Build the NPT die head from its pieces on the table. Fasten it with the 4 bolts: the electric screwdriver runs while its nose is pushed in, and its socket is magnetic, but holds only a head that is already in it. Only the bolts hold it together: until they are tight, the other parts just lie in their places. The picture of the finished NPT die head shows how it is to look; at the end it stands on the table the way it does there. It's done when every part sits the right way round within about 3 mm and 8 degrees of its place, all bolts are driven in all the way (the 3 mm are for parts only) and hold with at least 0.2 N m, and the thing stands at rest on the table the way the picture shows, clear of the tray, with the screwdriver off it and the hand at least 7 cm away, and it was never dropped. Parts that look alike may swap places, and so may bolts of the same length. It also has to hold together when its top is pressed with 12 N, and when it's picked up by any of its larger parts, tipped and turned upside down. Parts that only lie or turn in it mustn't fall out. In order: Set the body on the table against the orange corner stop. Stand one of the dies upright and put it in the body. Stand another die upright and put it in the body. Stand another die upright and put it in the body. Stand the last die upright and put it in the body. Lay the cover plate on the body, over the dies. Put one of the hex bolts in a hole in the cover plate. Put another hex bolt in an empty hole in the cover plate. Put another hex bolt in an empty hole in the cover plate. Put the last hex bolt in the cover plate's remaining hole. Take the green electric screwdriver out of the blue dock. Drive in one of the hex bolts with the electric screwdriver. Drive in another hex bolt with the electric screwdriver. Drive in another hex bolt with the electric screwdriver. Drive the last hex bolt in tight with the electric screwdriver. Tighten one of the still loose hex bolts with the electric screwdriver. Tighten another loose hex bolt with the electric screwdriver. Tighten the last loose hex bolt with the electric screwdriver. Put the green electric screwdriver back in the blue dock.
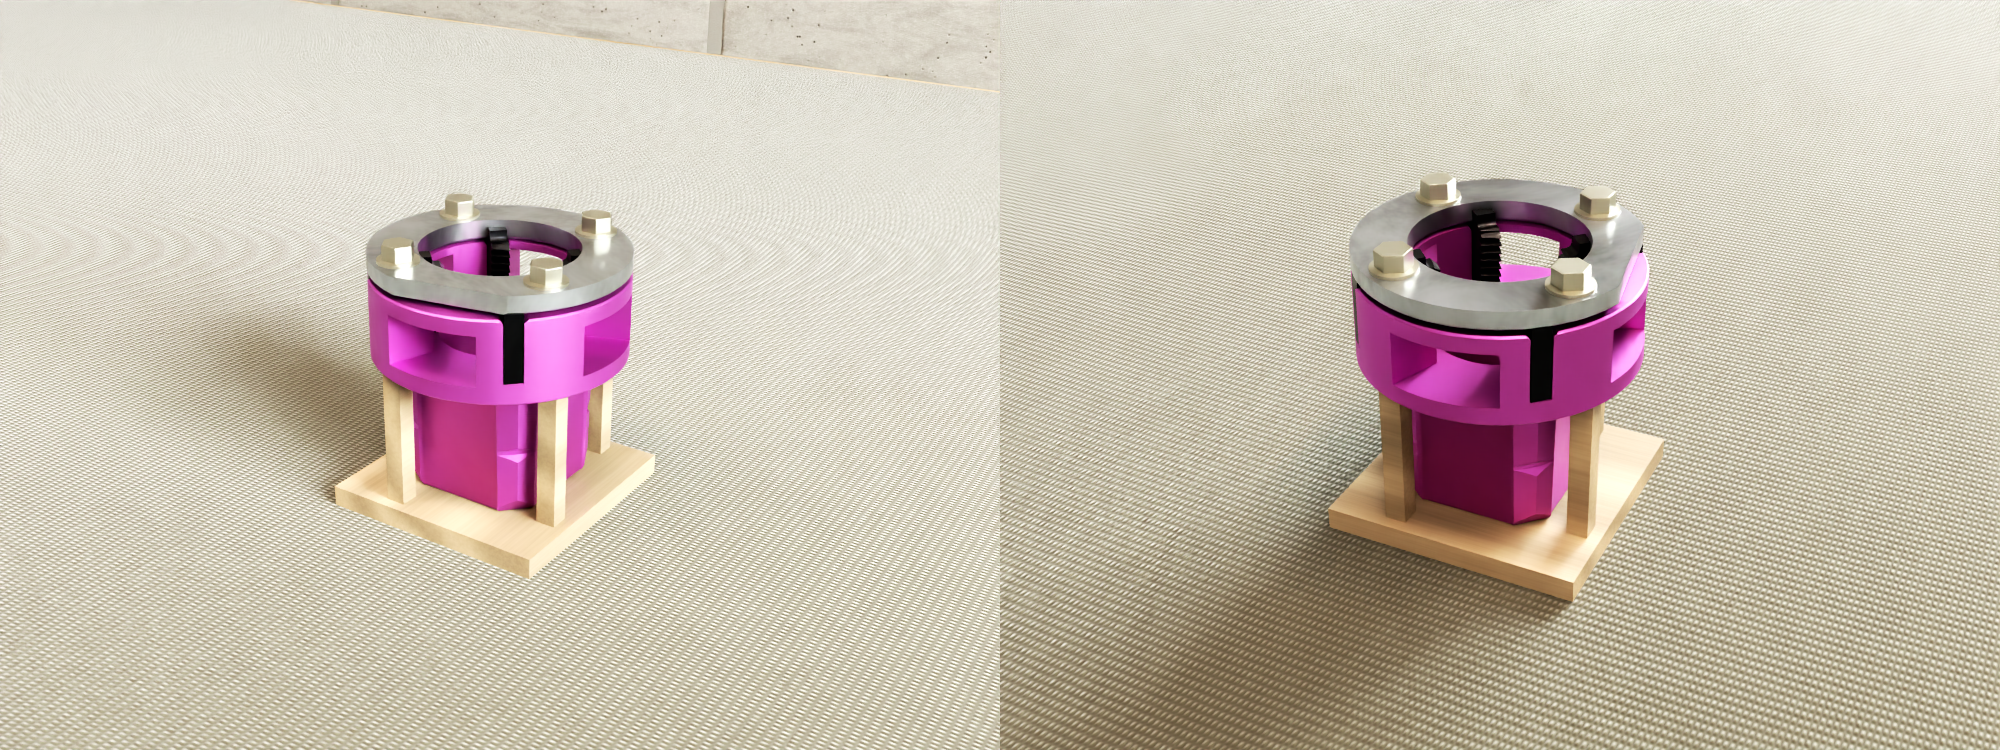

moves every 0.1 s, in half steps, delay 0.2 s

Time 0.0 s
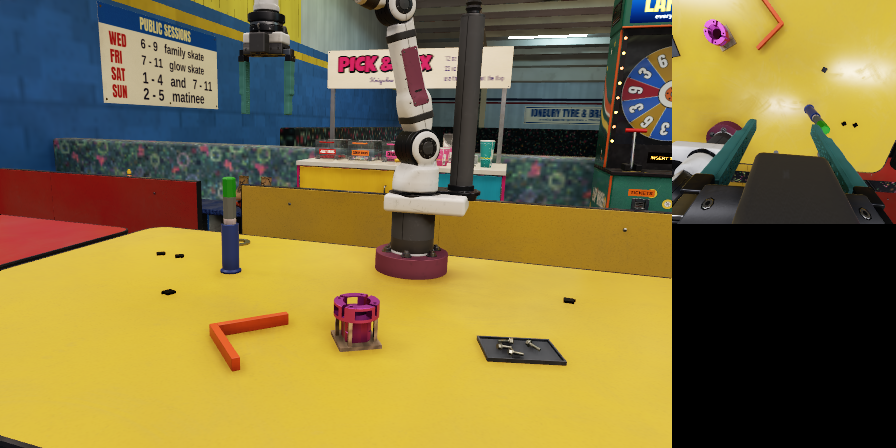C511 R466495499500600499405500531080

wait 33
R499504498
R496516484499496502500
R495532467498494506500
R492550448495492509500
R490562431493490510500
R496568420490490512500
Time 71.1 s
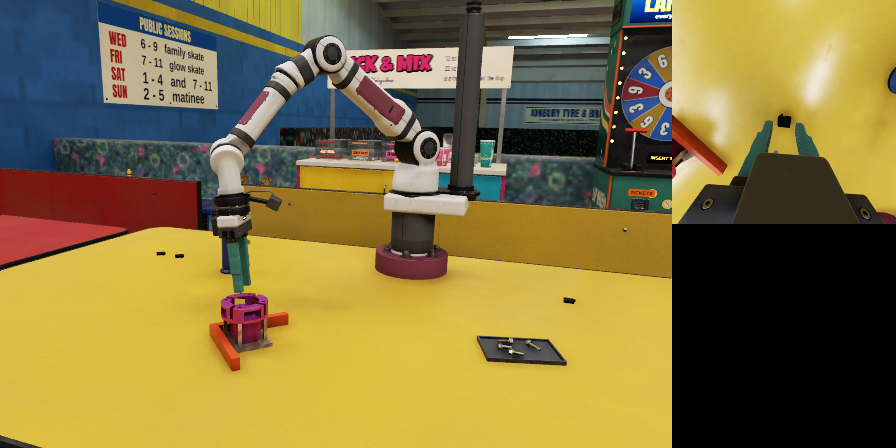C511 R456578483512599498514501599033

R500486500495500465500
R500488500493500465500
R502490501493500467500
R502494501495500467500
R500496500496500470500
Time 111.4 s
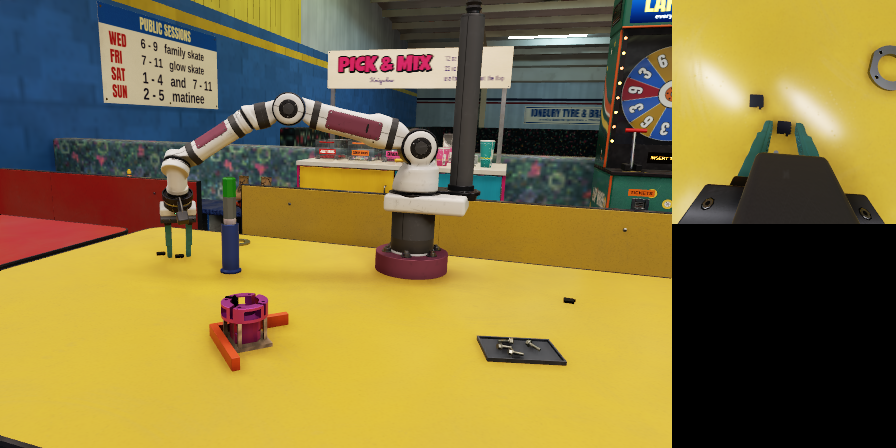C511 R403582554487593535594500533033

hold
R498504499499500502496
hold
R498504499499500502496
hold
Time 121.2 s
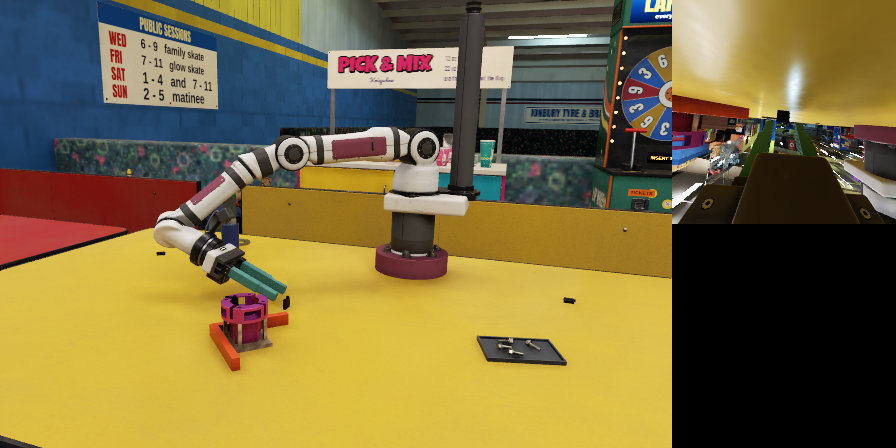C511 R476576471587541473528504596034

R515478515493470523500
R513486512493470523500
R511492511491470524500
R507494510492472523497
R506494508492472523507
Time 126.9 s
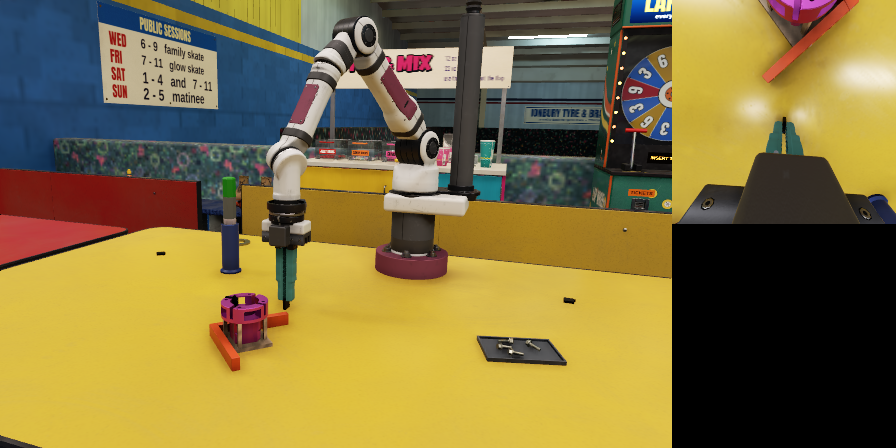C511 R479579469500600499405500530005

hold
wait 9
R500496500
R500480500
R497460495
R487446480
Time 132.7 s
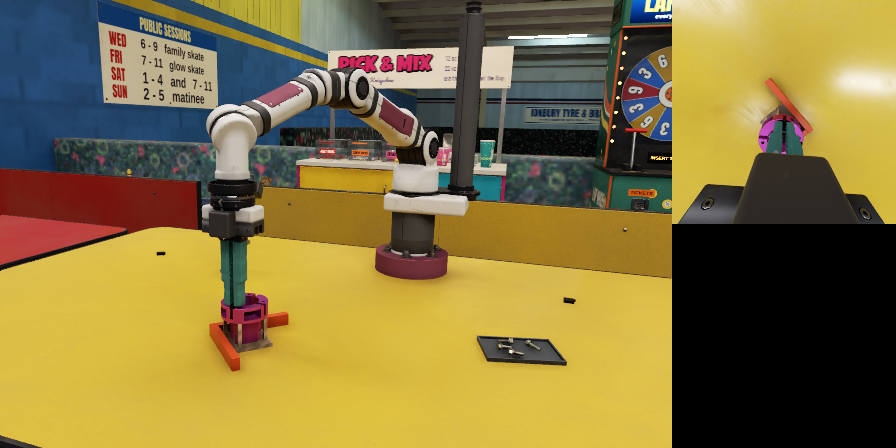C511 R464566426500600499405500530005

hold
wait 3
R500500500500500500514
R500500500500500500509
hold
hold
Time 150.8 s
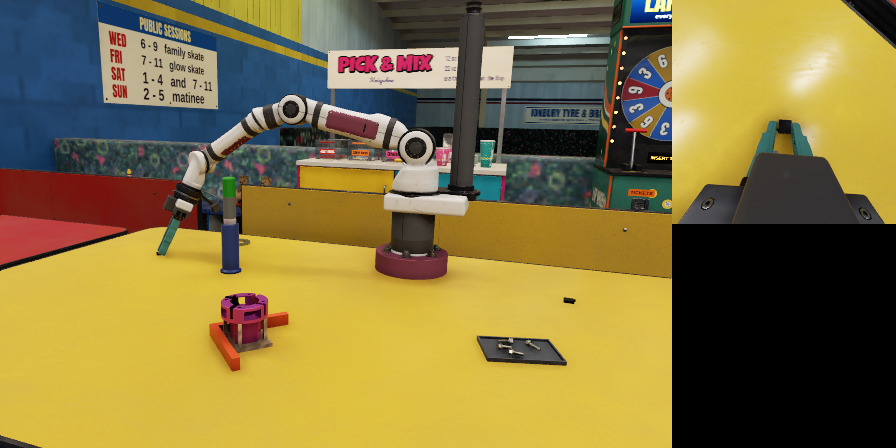C511 R390582558460590484462499592021

hold
hold
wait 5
R501486498
R503466497500498500500
R506444487500496500500
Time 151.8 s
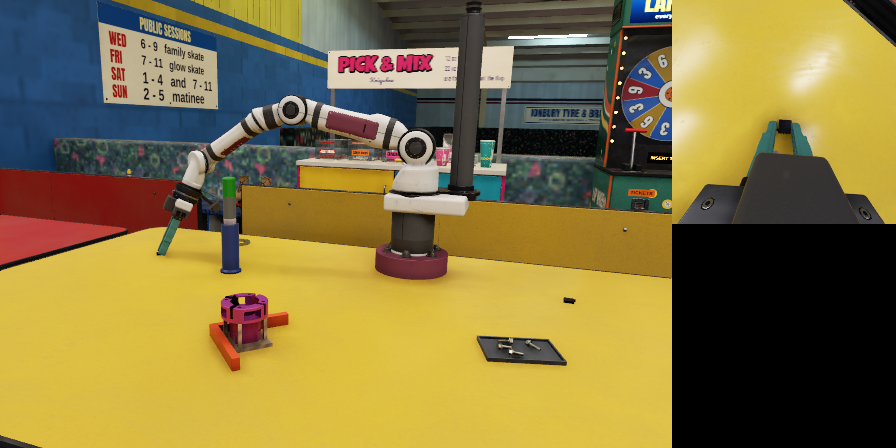C511 R390582558460590484462500593021

R511426476500494500500
R517414468498492499500
R523410461499488498500
R532410453499486498500
R538412446499484498500
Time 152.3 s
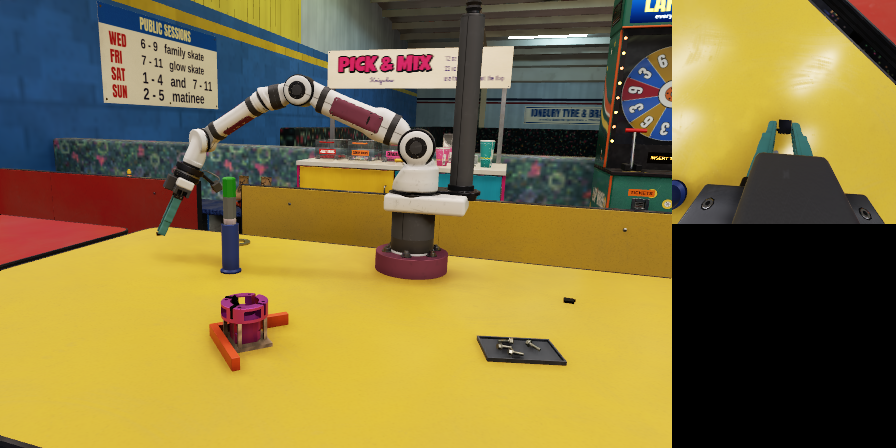C511 R392566553460590483458499591021

R545418442499482498500
R553422438499480498500
R558430433497478497500
R564440429497476497500
R569452424499474498500
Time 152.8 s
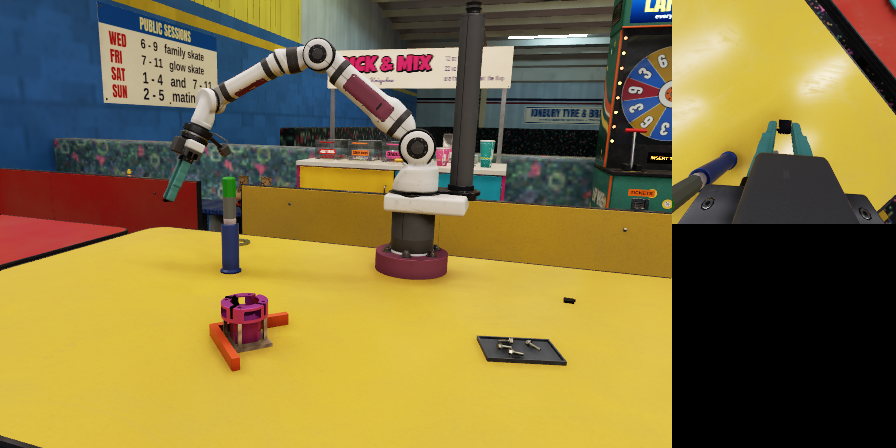C511 R404543539463590477445499584021

R574460421499472498500
R577470420499470498500
R577480418499468498500
R580492416497464497500
R580504416496462499500
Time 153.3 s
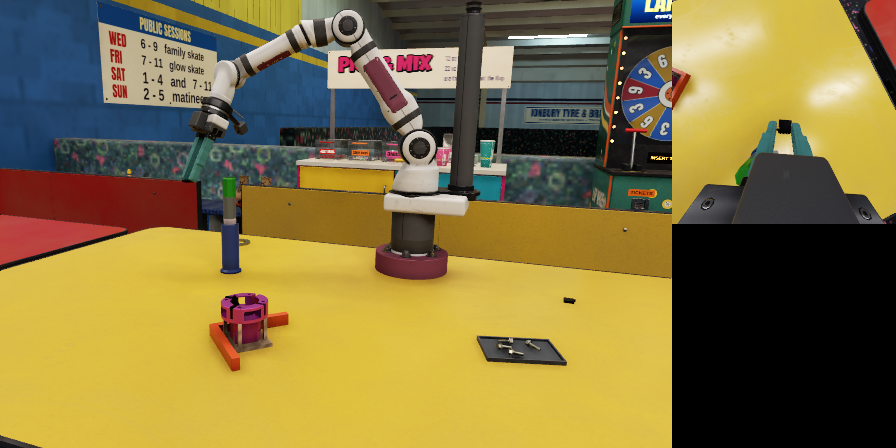C511 R423530518470590469427500568021

R577518418496462499500
R574532421496462499500
R566552427494464500500
R554570434494468500500
R538586446496474501500
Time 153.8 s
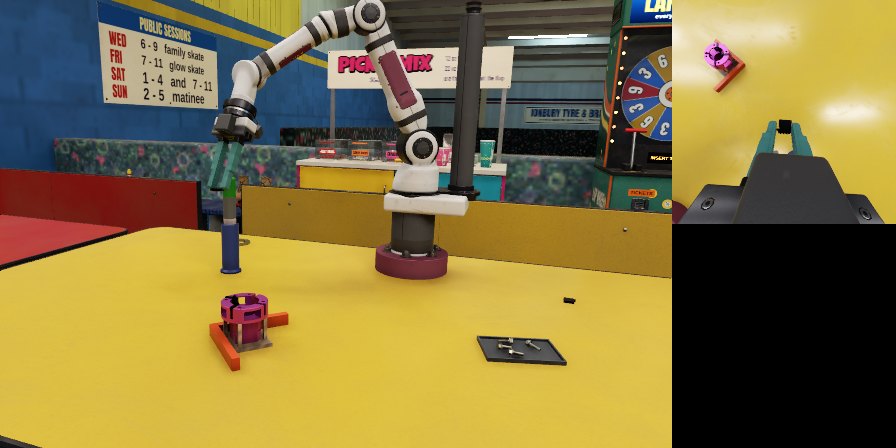C511 R444533496482590459408500540021

R524598459498480501500
R516602473499486502500
R515600483504490501500
R517596492506492502500
R518590501506494502500
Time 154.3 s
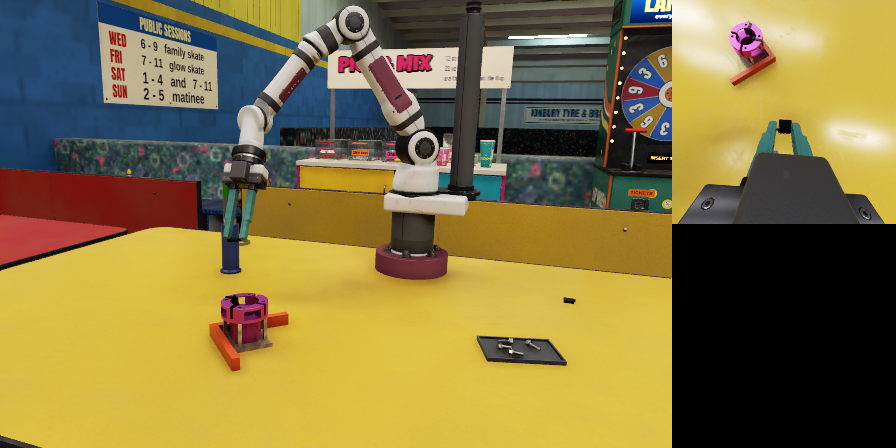C511 R453557483491588454402500519021

R513576504506498502500
R510562503504500499500
R503540503
R499520502
R500508500
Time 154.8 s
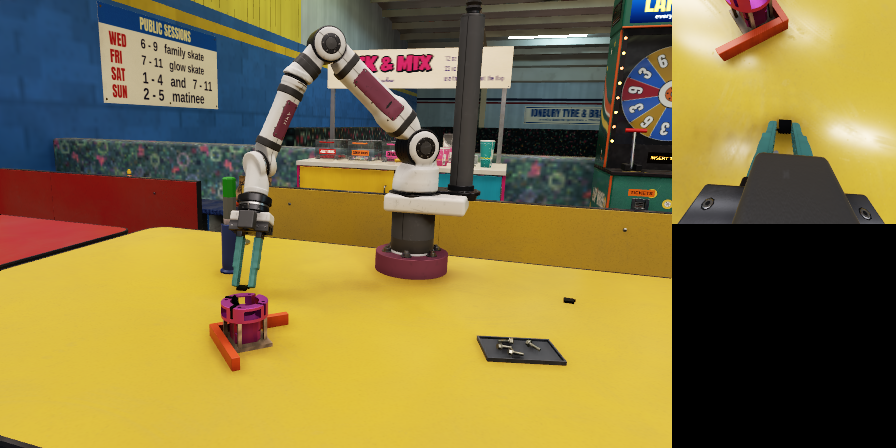C511 R457581483494591458401500514021

R501504498500500500515
R500502500500500500512
hold
hold
hold
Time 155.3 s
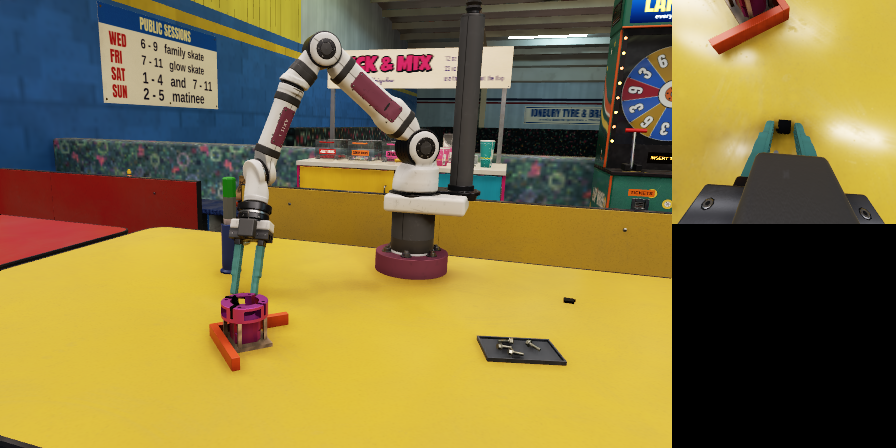C511 R457582483493591458401499514035

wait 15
R500500500
R501488502501498502500
R502474507503496503500
R502470509509490507500
R502476509516482511500
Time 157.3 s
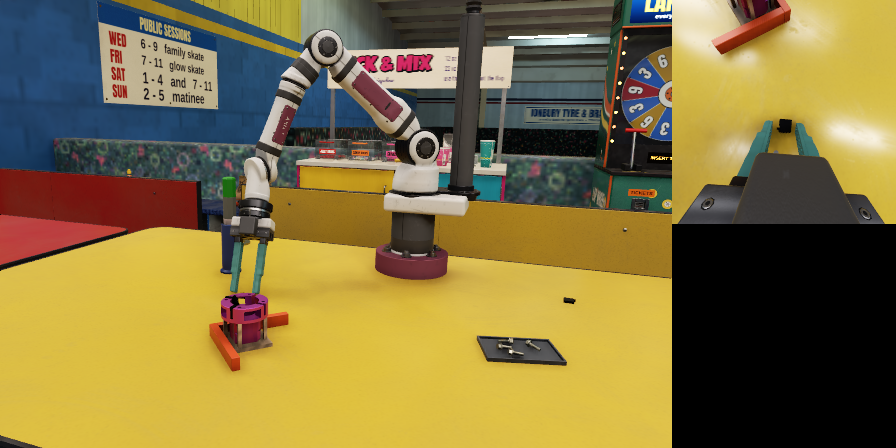C511 R457581483493591459401498513033

R503484505520476512500
R501490502519474514500
R500494500521474514500
R500496500521474514500
R500496500521476514500
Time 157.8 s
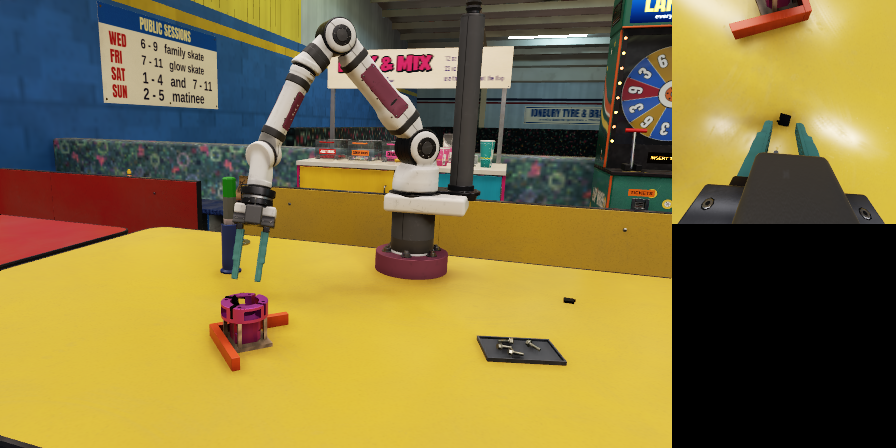C511 R458575485489595471401487493033

R500498500519476514500
R500498500517478513500
R499498502517480513500
R499498502516480511500
R500498500516482511500
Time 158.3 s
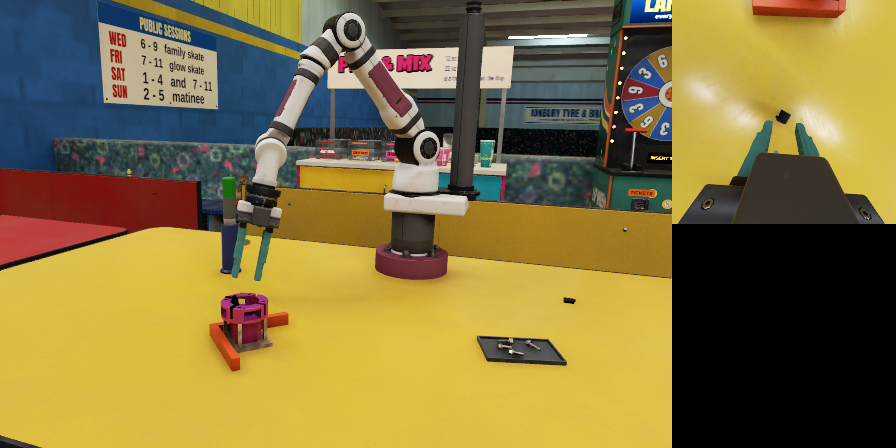C511 R458575485481597486408478468033

R500496500516482511500
R498496499514482510500
R498498499514482510500
R500498500516480511500
R500496500517478513500
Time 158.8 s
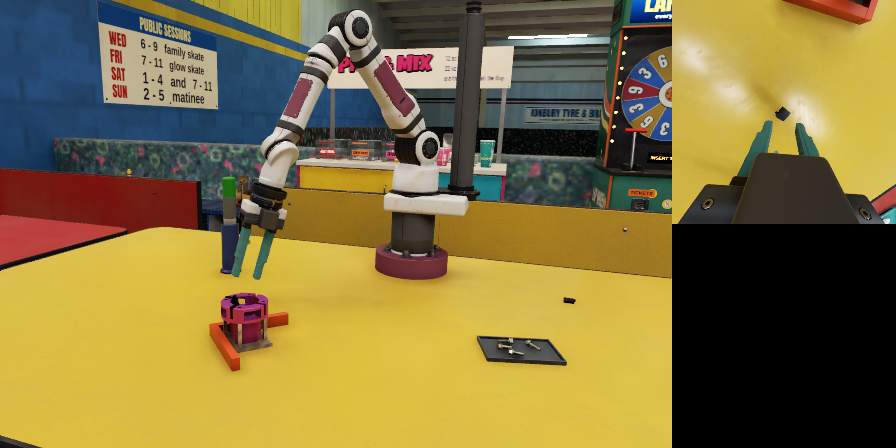C511 R458574485473596495418475449033

R498496499517478513500
R498496499519478514500
R498496499521476514500
R497494497520474516500
R499494498520474516500
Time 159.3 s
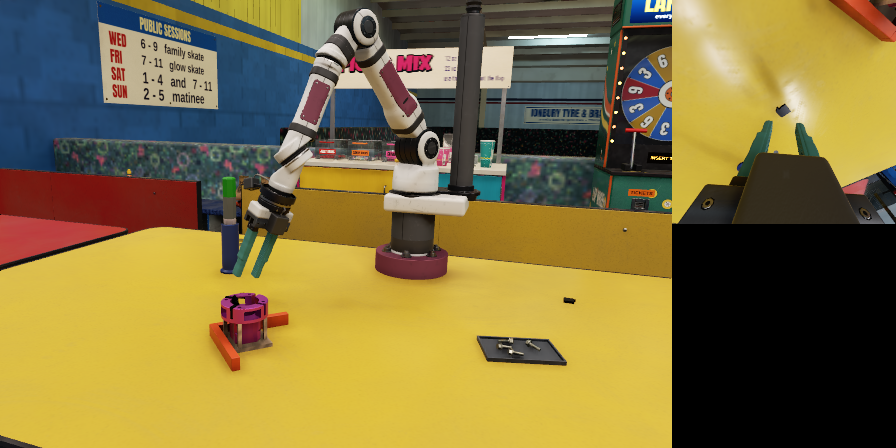C511 R458573485461592505436477427033

R499494498521474514500
R497494497521474514500
R499494498520474516500
R499496498520474516500
R499498496521474514500
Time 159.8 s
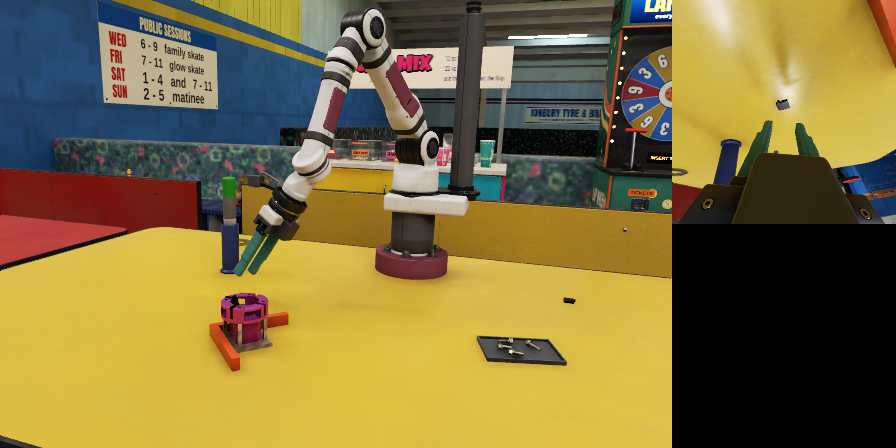C511 R457572484447584511457484411033

R499500498521476514500
R499502496519478514500
R499508496515478513500
R499518498510484509500
R499526498507492504500
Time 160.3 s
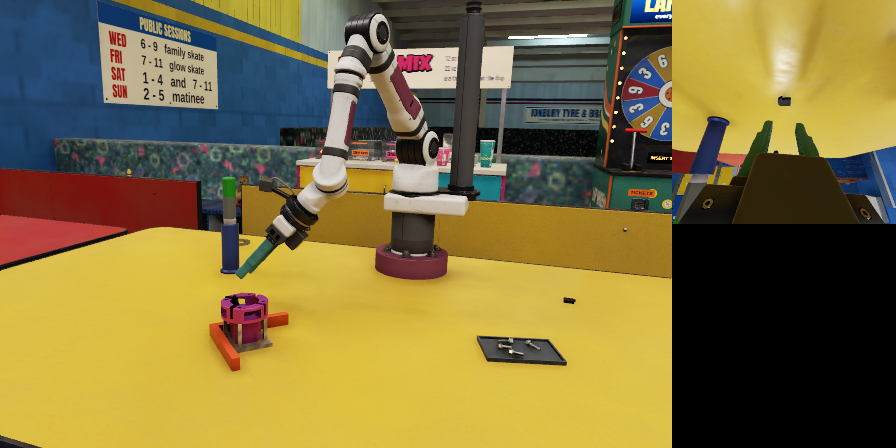C511 R457572483433574512480498402033

R501520498
hold
hold
R500500500
hold
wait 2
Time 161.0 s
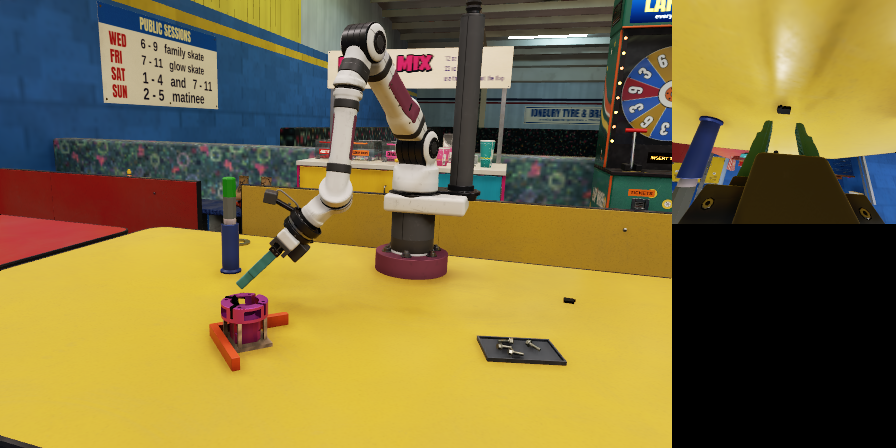C511 R457576483431571511485501401033

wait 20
R500508500
R498518501
R498524501
R498528501499502502500
R498522501
R500512500
